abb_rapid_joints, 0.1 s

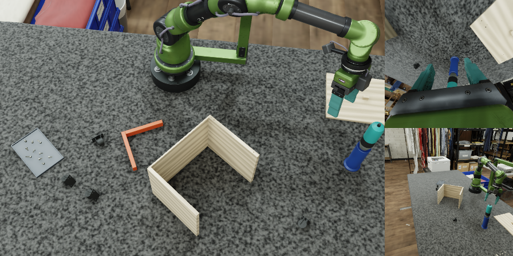R joints -55 39 30 68 -58 89 9, 203 494 189, 22 3 -97, -77 62 -15, 73. Camera 894 192 1108, -52 -8 -85, -13 99 -1
MoveAbsJ [-54.9,38.8,30.0,68.3,-57.9,88.9,8.6], vmax, fine, tool0;
g_MoveTo 72.7;

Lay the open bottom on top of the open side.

MoveAbsJ [-55.5,43.7,37.3,67.1,-62.2,84.1,7.9], vmax, fine, tool0;
g_MoveTo 39.9;
